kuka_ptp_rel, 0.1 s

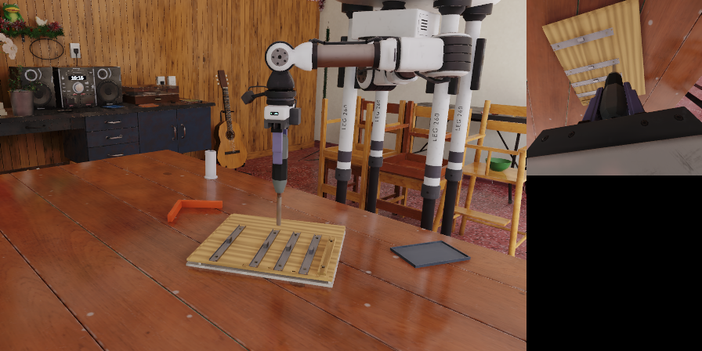R joints -53 98 89 112 -97 -89 9, 700 -21 212, -1 1 -100, -92 -39 0, 34. Torso joints 674. Base. Camera 1497 557 439, -76 -60 -27, -62 78 2

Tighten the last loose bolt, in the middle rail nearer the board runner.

PTP_REL {A1 -1.25, A2 -0.04, A3 0.05, A4 0.63, A5 0.08, A6 0.12, A7 0.63}
GRIP(0.0)
